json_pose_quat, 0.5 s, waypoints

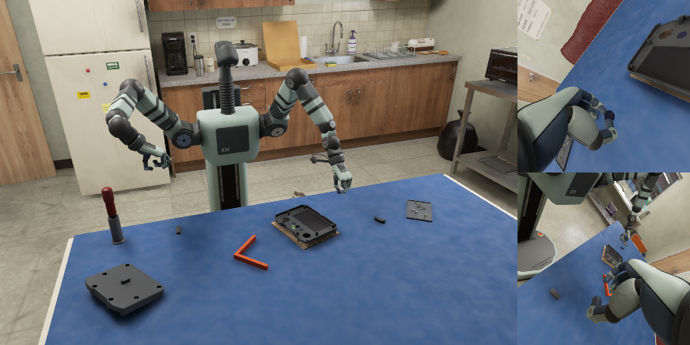R 413 -330 1037, 0 0 -100, 0 100 0, 18, tips 14 18 90, 14 60 92, 6 36 62, -8 34 55. L 478 359 858, 1 1 -100, -98 -18 -1, 5, tips 14 -26 91, 15 -50 92, 6 -38 54, -8 -35 49. Base. Camera 1679 -290 1615, -87 23 -44, 27 96 -3
{"right": {"position": [0.413, -0.330, 1.037], "rotation": [0.002, 0.002, 1.000, 0.000], "gripper": 0.018, "thumb": [0.014, 0.018, 0.090], "index": [0.014, 0.060, 0.092], "middle": [0.006, 0.036, 0.062], "ring": [-0.008, 0.034, 0.055]}, "left": {"position": [0.478, 0.359, 0.858], "rotation": [0.005, -0.768, 0.640, -0.002], "gripper": 0.005, "thumb": [0.014, -0.026, 0.091], "index": [0.015, -0.050, 0.092], "middle": [0.006, -0.038, 0.054], "ring": [-0.008, -0.035, 0.049]}, "base": [0.000, 0.000, 0.000]}

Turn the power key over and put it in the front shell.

{"right": {"position": [0.413, -0.331, 1.037], "middle": [0.006, 0.037, 0.061]}, "left": {"position": [0.536, 0.185, 0.835], "rotation": [-0.001, -0.636, 0.772, 0.001], "gripper": 0.000, "thumb": [0.015, -0.030, 0.089], "index": [0.016, -0.046, 0.090]}}
